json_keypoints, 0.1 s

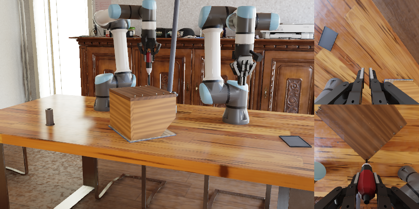R 236 -40 361, 0 0 -100, 5 -100 0, 30. L 482 480 301, 0 0 -100, 75 -67 0, 10. Camera 1868 602 491, -92 -33 -22, -34 94 0
{"right": {"points": [236.1, -40.2, 481.0, 235.2, -15.5, 360.9, 237.5, -65.2, 361.0]}, "left": {"points": [482.4, 479.4, 420.7, 493.4, 469.5, 300.6, 470.8, 489.7, 300.7]}}

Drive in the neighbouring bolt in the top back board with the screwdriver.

{"right": {"points": [236.0, -40.4, 476.0, 235.9, -29.8, 356.0, 236.9, -51.0, 356.0]}, "left": {"points": [482.4, 479.5, 420.6, 493.4, 469.5, 300.6, 470.8, 489.7, 300.7]}}
